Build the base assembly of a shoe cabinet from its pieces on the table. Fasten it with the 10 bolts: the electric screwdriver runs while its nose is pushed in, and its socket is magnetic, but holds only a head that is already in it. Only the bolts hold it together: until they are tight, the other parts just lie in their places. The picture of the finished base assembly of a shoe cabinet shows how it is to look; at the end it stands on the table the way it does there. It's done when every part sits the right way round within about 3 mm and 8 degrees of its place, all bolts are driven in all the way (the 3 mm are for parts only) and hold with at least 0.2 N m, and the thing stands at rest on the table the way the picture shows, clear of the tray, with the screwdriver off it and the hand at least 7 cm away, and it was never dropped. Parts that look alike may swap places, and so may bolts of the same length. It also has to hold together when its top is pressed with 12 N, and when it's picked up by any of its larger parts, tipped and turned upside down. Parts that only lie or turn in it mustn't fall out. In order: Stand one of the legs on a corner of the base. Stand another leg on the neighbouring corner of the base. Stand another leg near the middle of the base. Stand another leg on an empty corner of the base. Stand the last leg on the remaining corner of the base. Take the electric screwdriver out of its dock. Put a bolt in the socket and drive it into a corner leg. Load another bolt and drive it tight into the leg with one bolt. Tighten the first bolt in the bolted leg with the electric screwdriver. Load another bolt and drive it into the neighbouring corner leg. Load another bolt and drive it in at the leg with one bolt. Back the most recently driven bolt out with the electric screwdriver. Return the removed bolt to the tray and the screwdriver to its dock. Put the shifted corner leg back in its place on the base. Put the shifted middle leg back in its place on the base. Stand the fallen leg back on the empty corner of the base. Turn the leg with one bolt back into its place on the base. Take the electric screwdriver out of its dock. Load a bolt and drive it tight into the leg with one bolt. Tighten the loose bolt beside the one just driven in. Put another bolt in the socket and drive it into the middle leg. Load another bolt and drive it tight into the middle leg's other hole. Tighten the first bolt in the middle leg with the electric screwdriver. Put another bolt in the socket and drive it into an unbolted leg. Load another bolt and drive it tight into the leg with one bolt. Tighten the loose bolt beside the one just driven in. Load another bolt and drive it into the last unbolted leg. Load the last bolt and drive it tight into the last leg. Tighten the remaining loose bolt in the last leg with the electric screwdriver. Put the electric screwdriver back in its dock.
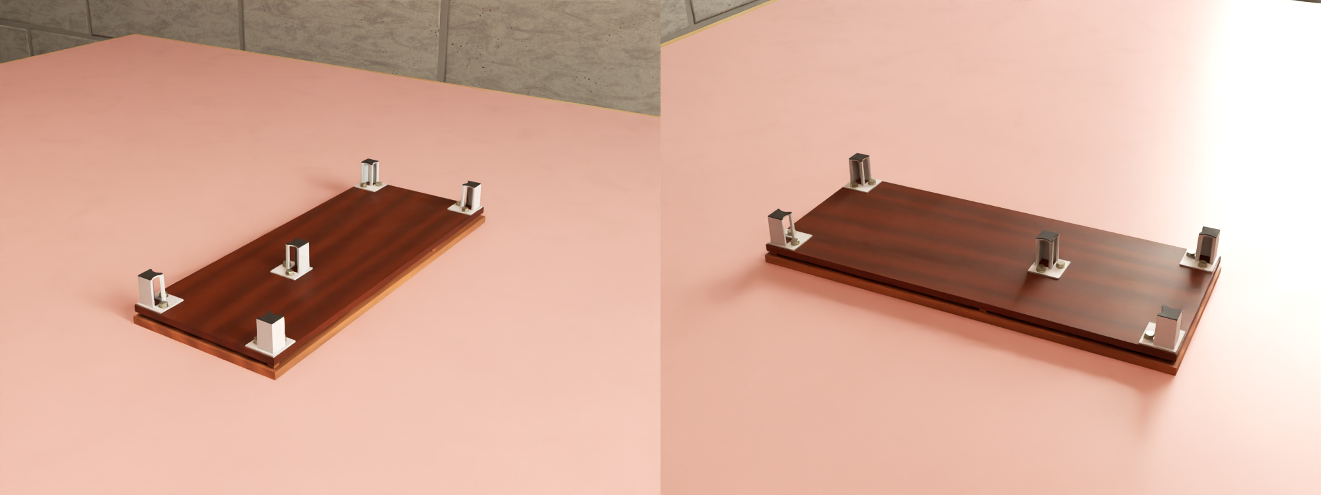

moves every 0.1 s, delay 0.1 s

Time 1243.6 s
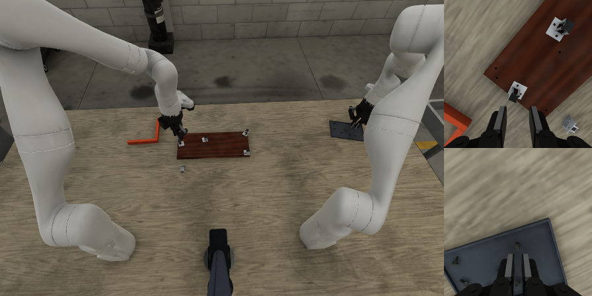C557 R650690408499600500588501452008e606559366 L453676385500600499566499425025e409544348

L498505503500525500500
L499507503500521500500
L499509501499515500500
L500510500500510500500
L500509501
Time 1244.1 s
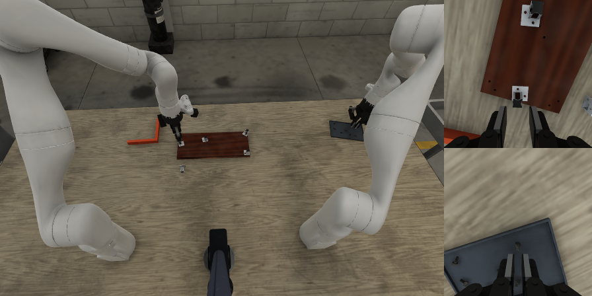C557 R650690408499600500588501452008e606559366 L453680386500600498533498406025e404548352

L500508500500501500500
hold
hold
hold
hold
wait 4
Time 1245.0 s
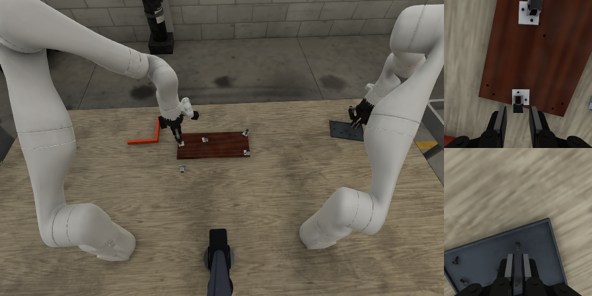C557 R650690408499600500588501452008e606559366 L453682386500600498531499405025e405549354

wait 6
L500501500
L500503500e497503503
L500505499
L500508500
L500510500
L500512499
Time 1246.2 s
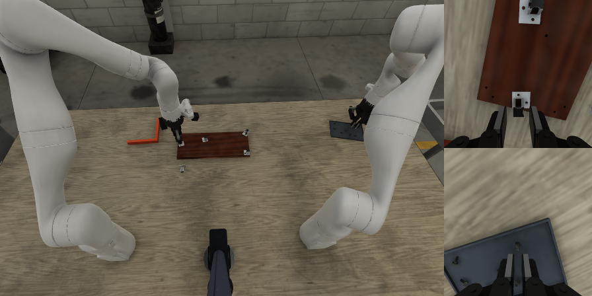C557 R650690408499600500588501452008e606559366 L453685386500600498531499405025e404551355

L500511500
L501509499
L500505500
hold
hold
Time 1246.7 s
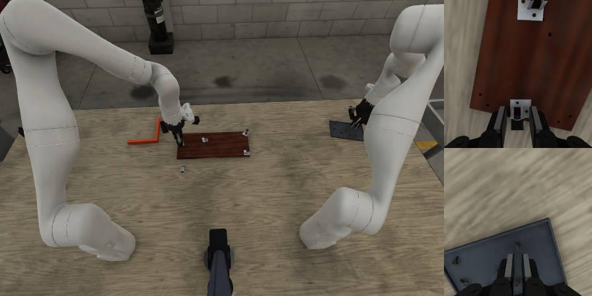C557 R650690408499600500588501452008e606559366 L453689386500600498531499405025e406553358

L500500500500500500475
hold
hold
hold
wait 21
L500497500
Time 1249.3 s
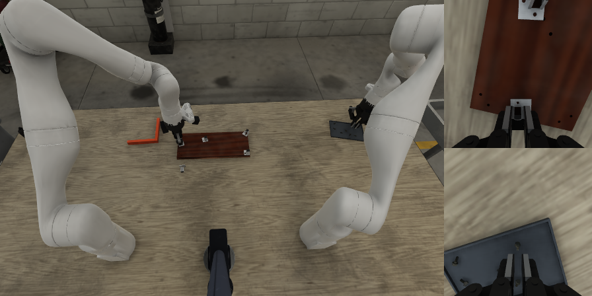C557 R650690408499600500588501452008e606559366 L453689386500600498531499405012e406553358

L500493500
L500488501500501500500
L500486502500502500500
L500485507500504500500
L500487512500507500500
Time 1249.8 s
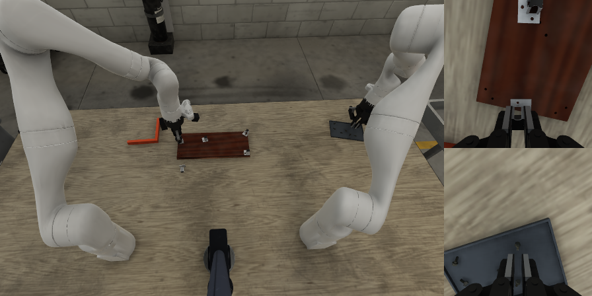C557 R650690408499600500588501452008e606559366 L453684387500600499529499404012e405551356

L500492517499511500500
L501497519499513500500
L500502518500512500500
L501505513500509500500
L500507507500505500500
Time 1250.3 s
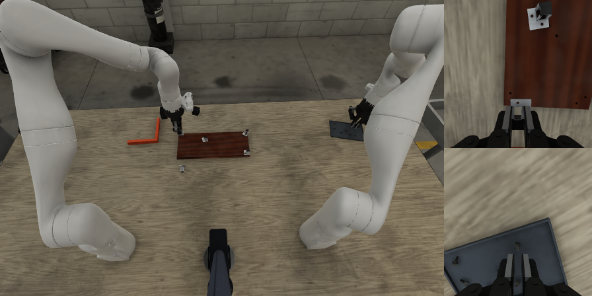C557 R650690408499600500588501452008e606559366 L453682395499600498509498400012e401554359

L500506504
L499503501501501500500
hold
hold
L500500500
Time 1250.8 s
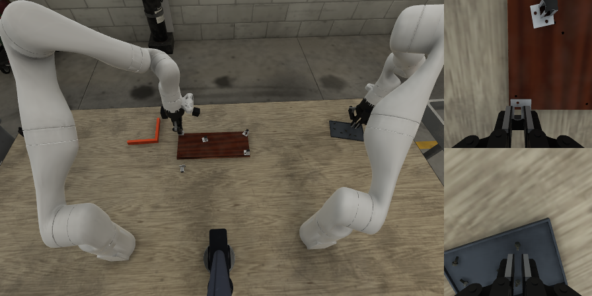C557 R650690408499600500588501452008e606559366 L453683397499600499506499400012e401556361

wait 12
L499502500
L499504501
L498508501
L499510501
L499510501
L499508501
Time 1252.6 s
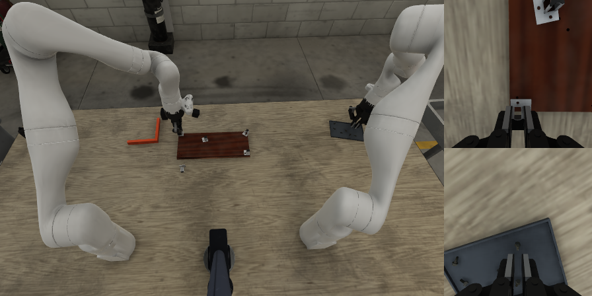C557 R650690408499600500588501452008e606559366 L452686397499600499506499400012e402558362

hold
hold
L500500500
hold
hold
hold
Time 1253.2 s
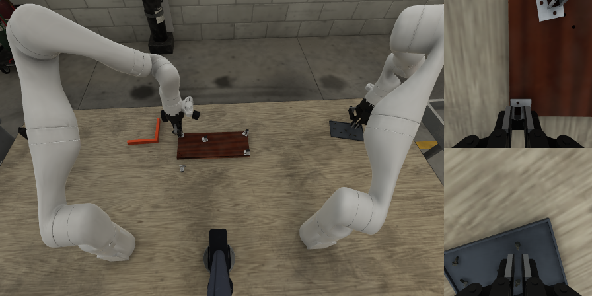C557 R650690408499600500588501452008e606559366 L452689397499600499506499400012e402559363

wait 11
L500501501
hold
L500502500
hold
hold
hold
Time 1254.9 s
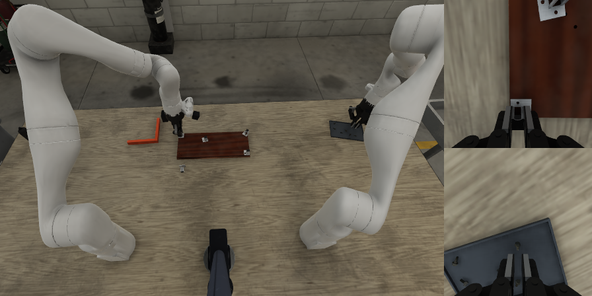C557 R650690408499600500588501452008e606559366 L452689397499600499506499400012e402559363

L500500500500500500515
L500500500500500500512
hold
hold
hold
hold
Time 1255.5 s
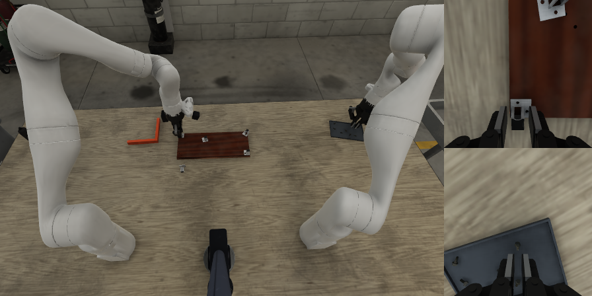C557 R650690408499600500588501452008e606559366 L452689397499600499506499400024e402559363

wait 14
L500498500
L500494500
L501488500
L501484499500500500505
L507481497499499500500
L515480495
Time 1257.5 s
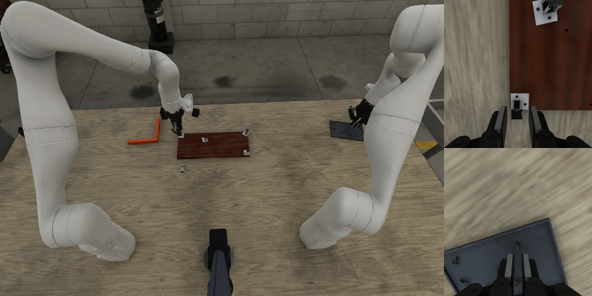C557 R650690408499600500588501452008e606559366 L452684397499600499506499400026e401557361

L528480492500498500496e514493495
L536484489500496500500
L540488487500496500500
L539491487500496501500
L530495490500497500500
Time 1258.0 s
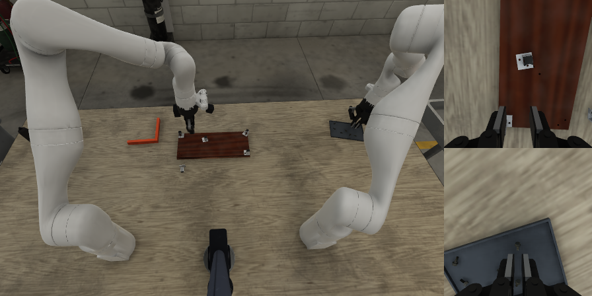C557 R650690408499600500588501452008e606559366 L471675391499600499513499401026e413553358

L521497493500498500500
L510499497
R500500500
hold
hold
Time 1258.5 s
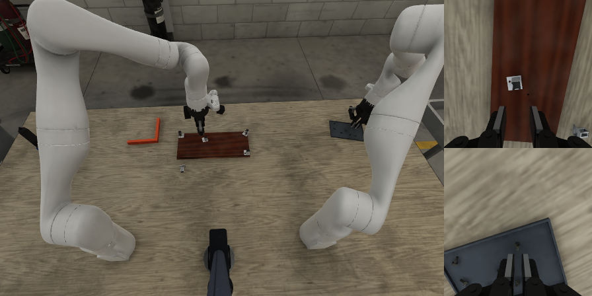C557 R650690408499600500588501452008e606559366 L477674389499600499514499401026e418553358

hold
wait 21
L500500500500499500500
L500500500500496500500
L501500500500493500500
L502501500500487500500
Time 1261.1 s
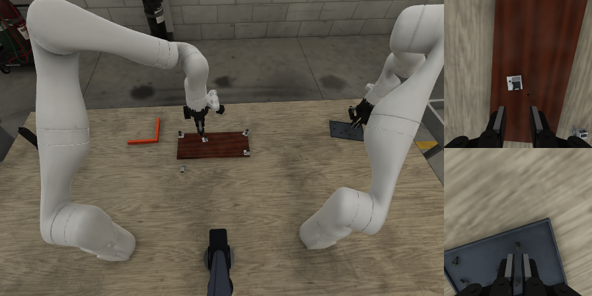C557 R650690408499600500588501452008e606559366 L477674389499600498517499401026e418553358

L502502500500482500500
L502502500500477500500
L502502501500474500500
L502501501500472500500
L501501501500472500500
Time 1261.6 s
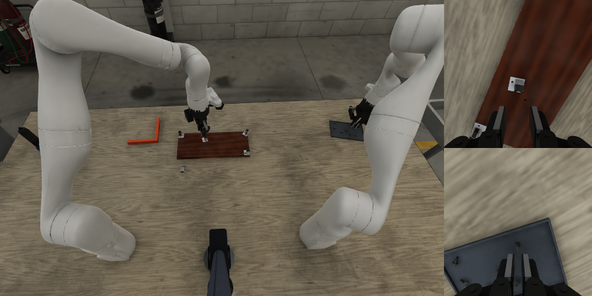C557 R650690408499600500588501452008e606559366 L478675389500600498554498416026e423551355

L502502501500473500500
L503503501500473500500e508498496
L503502501501472500500
L502502500501472500500
L502502500500472500500
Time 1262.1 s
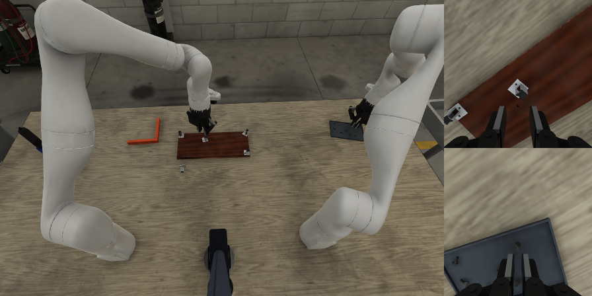C557 R650690408499600500588501452008e606559366 L479676390501600499587499450026e427550353

L501502501500472500500
L503502501500472500500
L503503500500473500500
L503505501500475500500
L501507501500479500500
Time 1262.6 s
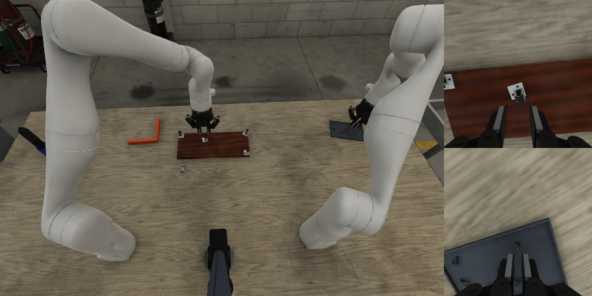C557 R650690408499600500588501452008e606559366 L480677390502600499600498500026e433548350

L500510500500484500500
L500511499500490500500
L501510499500495500500
L500507500
L500504500
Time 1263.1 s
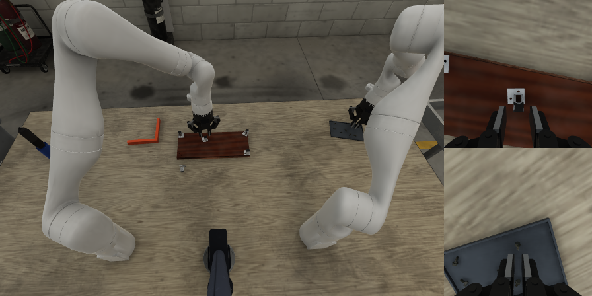C557 R650690408499600500588501452008e606559366 L480682390502600499596499526026e437550351

Le498501502
hold
L500500500
hold
hold
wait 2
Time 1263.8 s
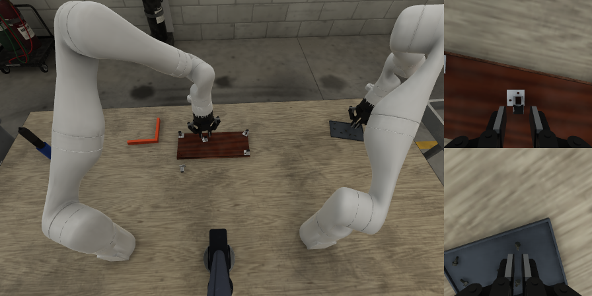C557 R650690408499600500588501452008e606559366 L480683390502600500596498526026e437550351

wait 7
L500501500
L500503500500499500500
L500507500
L500509501500499500500
L500510501
L500509501
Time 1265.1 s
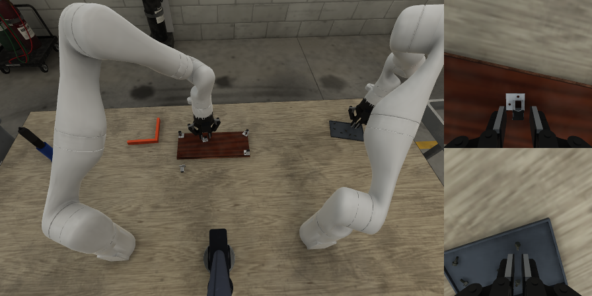C557 R650690408499600500588501452008e606559366 L480687391502600500596498528026e438552353

L500508500
L500506500
hold
hold
L500500500500499500474
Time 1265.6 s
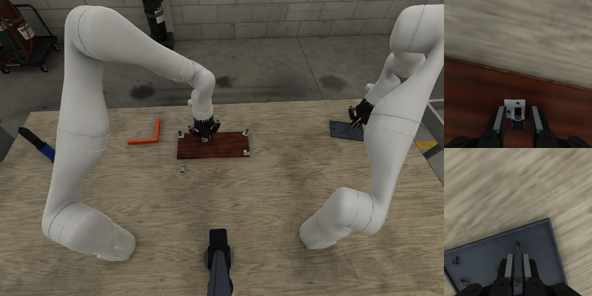C557 R650690408499600500588501452008e606559366 L480689391502600500596499528026e439554354

hold
hold
hold
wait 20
L500497500
L500493500
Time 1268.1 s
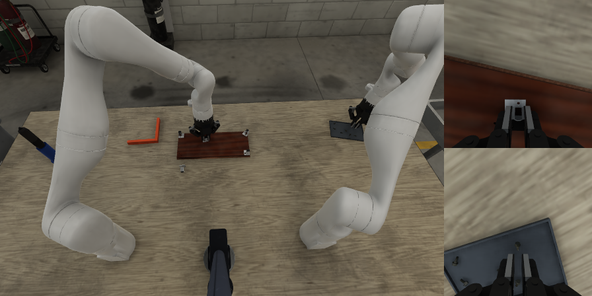C557 R650690408499600500588501452008e606559366 L480689391502600500596499528012e439553354

L501487499500501500500
L500485498500503500500
L498486495500507500500
L495490491500511501500
L494496488500513500500
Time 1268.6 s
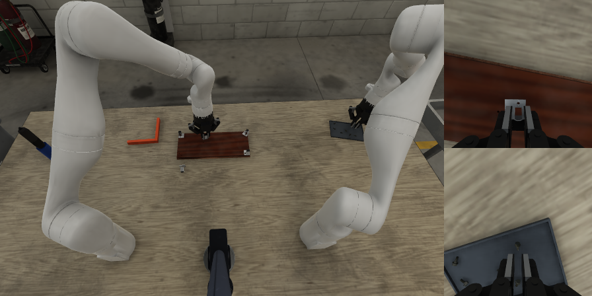C557 R650690408499600500588501452008e606559366 L480683390502600500597498523012e437550351

L495501489500512500500
L495505492500508500500
L498505495500505500500
hold
L500501500
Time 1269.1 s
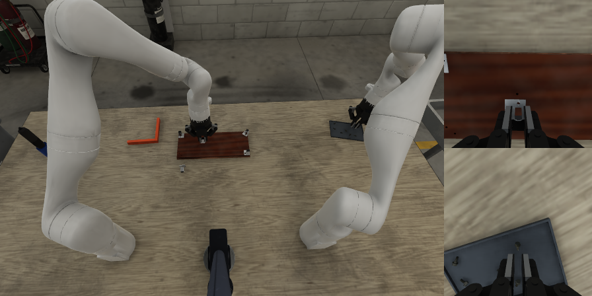C557 R650690408499600500588501452008e606559366 L478684385501600500600499506012e435548350

hold
hold
hold
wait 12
L500503500
L500506501
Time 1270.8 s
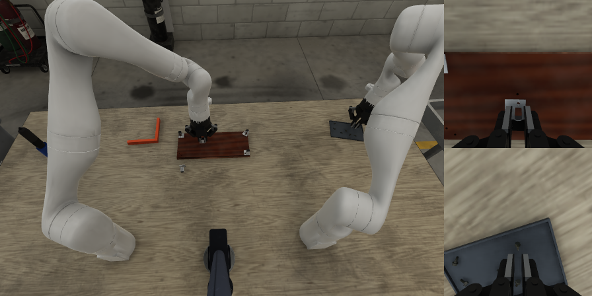C557 R650690408499600500588501452008e606559366 L478684385501600500600499505012e435548350

L500509500
L500510501
L500509500
L499506500
hold
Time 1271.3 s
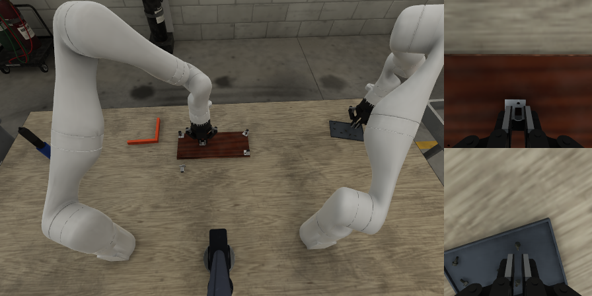C557 R650690408499600500588501452008e606559366 L478688385501600499600499505012e436551352

L500501500
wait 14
L499500500
L499501500
hold
L500501500
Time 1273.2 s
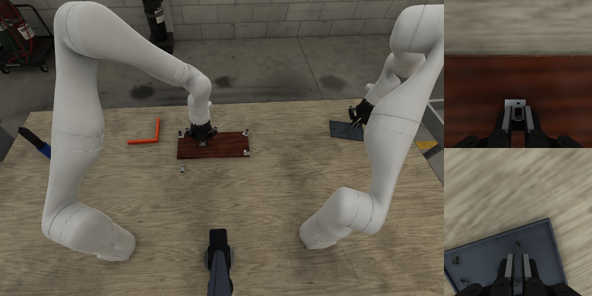C557 R650690408499600500588501452008e606559366 L478689385501600500600499505012e436551352

hold
L500501499
L500501500500500500515
L500500500500500500512
hold
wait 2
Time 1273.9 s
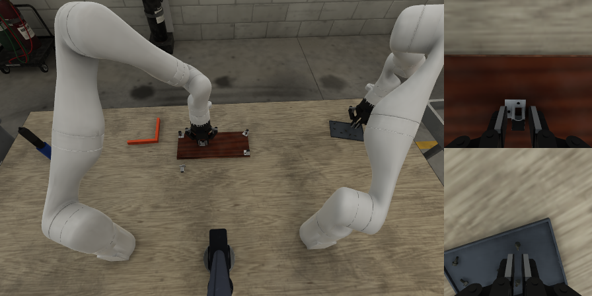C557 R650690408499600500588501452008e606559366 L478689385501600500600499505024e436551352

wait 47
L500497500
L500492500
L500485500
L498482497500500500505e490491492
L494480491
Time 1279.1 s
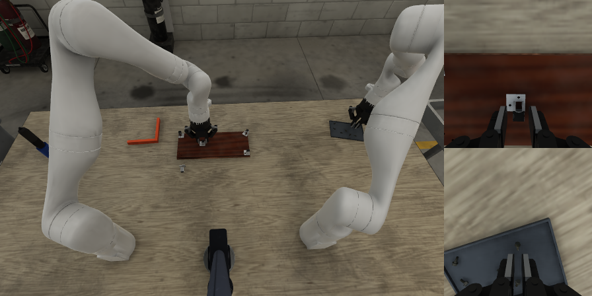C557 R650690408499600500588501452008e606559366 L477685385501600500600499505024e435549351

L488482482
L482485473
L477489464500500500497
L472490458
L472491456
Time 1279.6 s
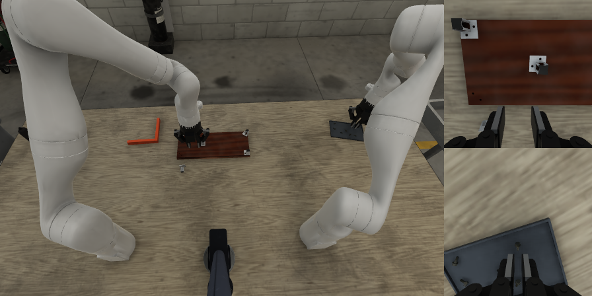C557 R650690408499600500588501452008e606559366 L469677371501600500600499505027e428540340

L475492459
L479494465
L485496476
L491499485
hold
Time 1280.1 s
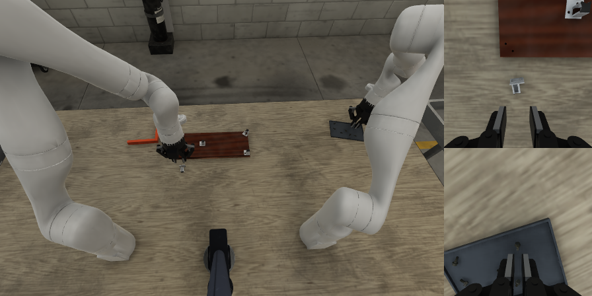C557 R650690408499600500588501452008e606559366 L457674353501600500600499505026e421530324

L499500498
hold
hold
hold
hold
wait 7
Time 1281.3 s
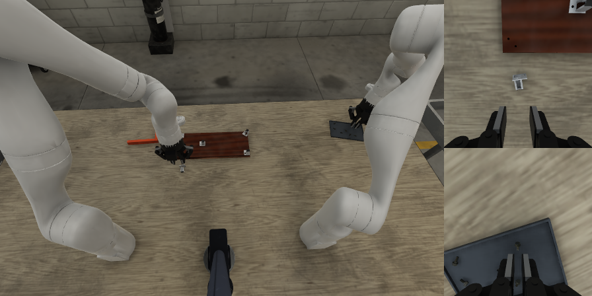C557 R650690408499600500588501452008e606559366 L457674353501600500600499505026e421530324

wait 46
L500504501500499500500
L501510501500497500500
L501519501499494500500
L501526501500492500500
L500526502500492500500
L500520502500493500500
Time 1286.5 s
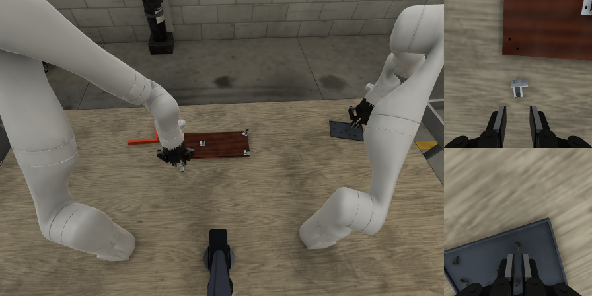C557 R650690408499600500588501452008e606559366 L457681354501600499599499513026e425534330

L500512502
hold
L500501501501500500500
hold
hold
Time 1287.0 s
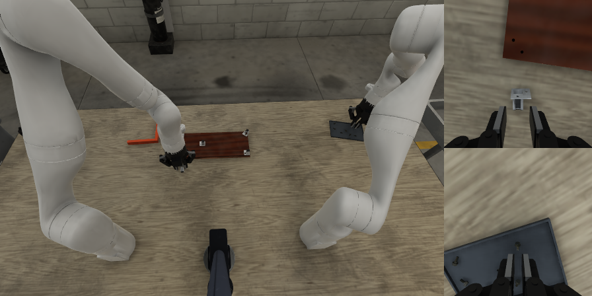C557 R650690408499600500588501452008e606559366 L457687354501600499598499520026e429537335

hold
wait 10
L500501500
L500503500
L500506500
L500509500500499500500
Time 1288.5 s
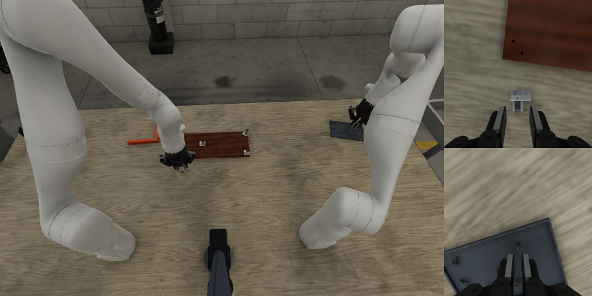C557 R650690408499600500588501452008e606559366 L457688354501600500598499520026e430537335

L500511500
L500511500
L500509500
L500506500
L500503500
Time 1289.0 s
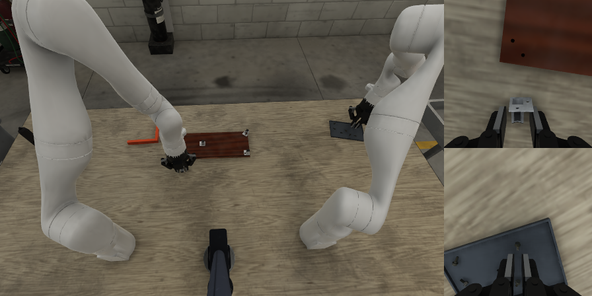C557 R650690408499600500588501452008e606559366 L457693354501600500598499520026e434540339

hold
hold
L500500500500500500474
hold
hold
hold
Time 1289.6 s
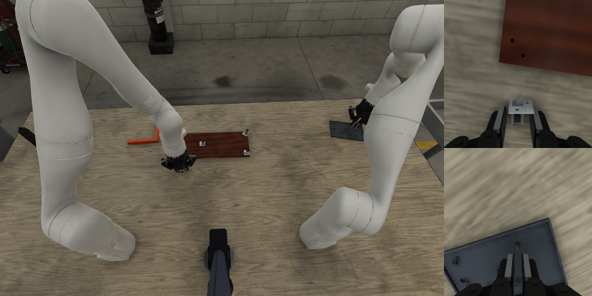C557 R650690408499600500588501452008e606559366 L457694354501600500598499520018e434540339

hold
hold
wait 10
L500498500
L500495500
L499491501500499500500
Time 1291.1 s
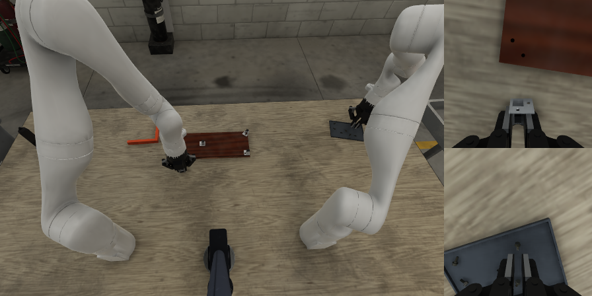C557 R650690408499600500588501452008e606559366 L457693354501600500598499520012e434540339

L497489502500496500500
L493488505500490500500
L488489507500482500500e485494494
L480492512500472500500
L474497515499464500500
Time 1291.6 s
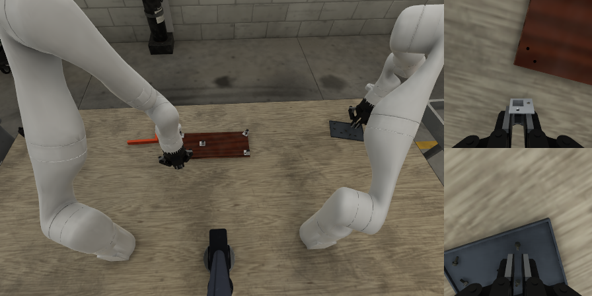C557 R650690408499600500588501452008e606559366 L453687357501600500592499540012e428536335

L470499517500458500500
L469500517500456500500
L470500517500457500500
L471501518500459500500
L475503514500465501500
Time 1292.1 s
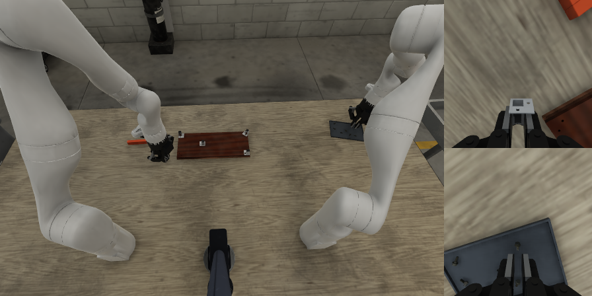C557 R650690408499600500588501452008e606559366 L439687365501600501545499590012e424536335

L480507510500473501500
L488510506500483501500
L493511503500490500500
L497509502501496500500
L499507500
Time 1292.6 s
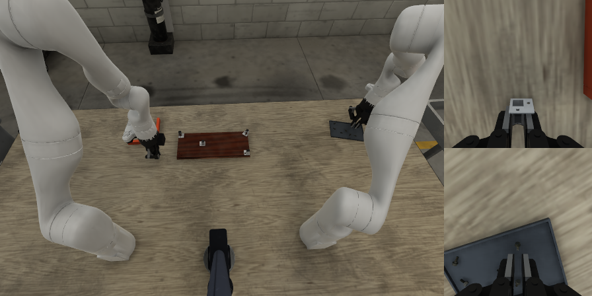C557 R650690408499600500588501452008e606559366 L430691370500600501502499600012e424539340

L501504500
hold
hold
hold
hold
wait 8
